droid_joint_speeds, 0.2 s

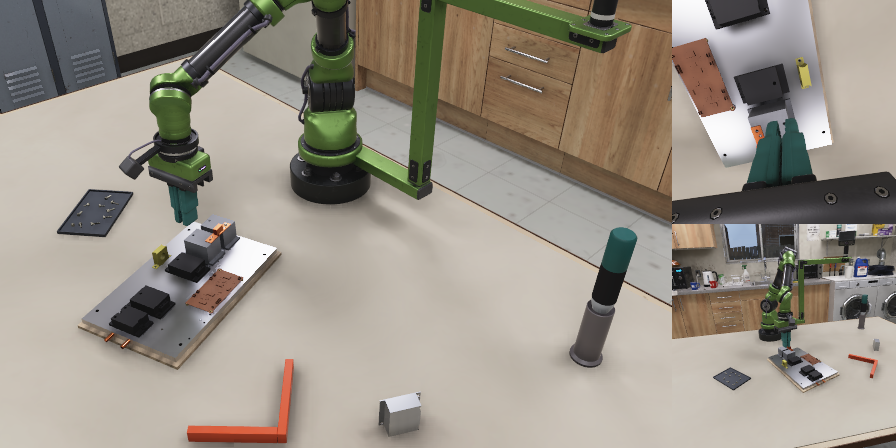R joints -57 26 -61 117 12 60 127, 359 34 105, 3 -2 -100, 30 -95 2, 6. Camera 781 890 757, -54 -60 -59, -74 67 0

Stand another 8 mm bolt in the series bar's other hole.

[0.35, 0.29, 0.62, -0.44, -0.37, 0.66, 0.04, 1.00]
